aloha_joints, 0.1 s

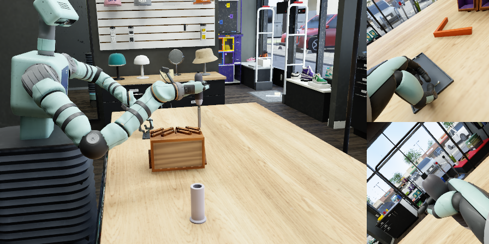R joints 40 42 -13 106 29 -39 133, 652 -198 324, 59 81 4, 81 -59 -2, 0, tips 11 47 97, 18 25 96, 5 35 64. L joints 41 73 -60 119 52 -39 73, 441 196 19, -9 -33 -94, -97 26 0, 0, tips 15 -30 91, 16 -48 92, 5 -36 62. Torso joints 210. Base. Camera 354 -1507 543, 16 95 -27, 99 -17 -3
[0.720, 1.272, -1.050, 2.082, 0.907, -0.683, 1.276, 0.00, 0.015, -0.030, 0.091, 0.016, -0.048, 0.092, 0.005, -0.036, 0.062, 0.696, 0.740, -0.223, 1.849, 0.498, -0.682, 2.315, 0.00, 0.011, 0.047, 0.097, 0.018, 0.025, 0.096, 0.005, 0.035, 0.064, 0.210, 0.000, 0.000, 0.000]

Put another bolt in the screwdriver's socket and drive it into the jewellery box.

[0.719, 1.272, -1.050, 2.082, 0.907, -0.682, 1.276, 0.00, 0.015, -0.030, 0.091, 0.015, -0.048, 0.091, 0.005, -0.036, 0.062, 0.701, 0.748, -0.230, 1.841, 0.511, -0.686, 2.312, 0.00, 0.018, 0.058, 0.092, 0.019, 0.018, 0.091, 0.005, 0.035, 0.061, 0.210, 0.000, 0.000, 0.000]
